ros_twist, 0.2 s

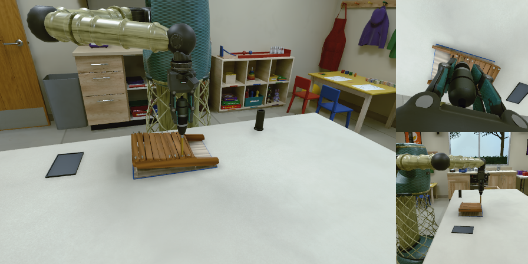R 740 13 216, 0 0 -100, 18 -98 0, 35. Base. Camera 1463 4 517, -89 8 -45, 8 100 2

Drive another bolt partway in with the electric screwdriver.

twist: {linear: {x: 0.000, y: 0.000, z: 0.000}, angular: {x: 0.00, y: 0.00, z: 0.00}}
gripper: {position: 0.025}
cmd_vel: {linear: {x: 0.000, y: 0.000}, angular: {z: 0.00}}
